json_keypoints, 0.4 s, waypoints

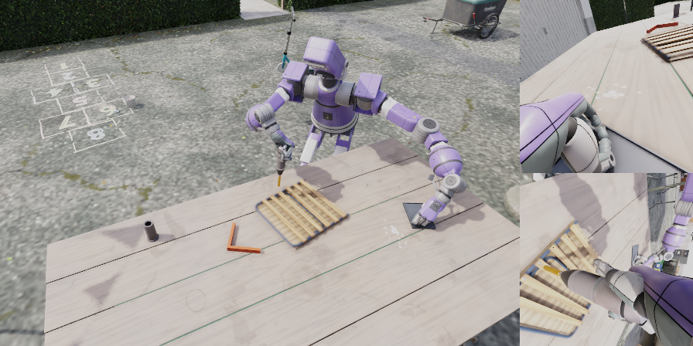R 656 -27 222, 74 25 -63, -56 75 -36, 0, tips 70 93 79, 21 38 85, 5 39 74, -12 43 47. L 516 534 -2, -6 -31 -95, -97 22 -1, 0, tips 18 -41 105, 19 -54 107, 6 -45 63, -10 -44 55. Base. Camera 1641 343 1063, -69 -33 -64, -42 91 -1
{"right": {"points": [566.8, -56.1, 296.9, 661.1, -34.0, 225.4, 649.9, -19.1, 218.1], "thumb": [70.4, 92.9, 78.9], "index": [21.1, 38.2, 84.6], "middle": [4.6, 38.7, 73.5], "ring": [-12.4, 42.6, 47.1]}, "left": {"points": [523.8, 570.8, 111.5, 506.3, 536.4, -2.5, 525.8, 531.9, -2.4], "thumb": [18.1, -40.5, 104.9], "index": [19.0, -54.0, 106.6], "middle": [6.3, -44.8, 62.6], "ring": [-10.1, -43.6, 55.5]}, "base": [0.0, 0.0, 0.000]}

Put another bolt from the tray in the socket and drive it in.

{"right": {"points": [566.7, -55.8, 298.4, 660.6, -33.9, 226.3, 649.4, -19.0, 219.0], "thumb": [64.6, 95.4, 80.7], "index": [21.0, 36.5, 79.1], "middle": [4.9, 39.1, 67.0], "ring": [-13.1, 45.3, 46.4]}, "left": {"points": [523.9, 570.8, 113.5, 506.3, 536.4, -0.5, 525.8, 531.9, -0.4], "thumb": [18.4, -43.2, 103.6], "index": [19.0, -52.0, 105.6], "middle": [6.3, -44.5, 63.2], "ring": [-10.1, -42.6, 56.5]}, "base": [0.1, 0.0, 0.000]}
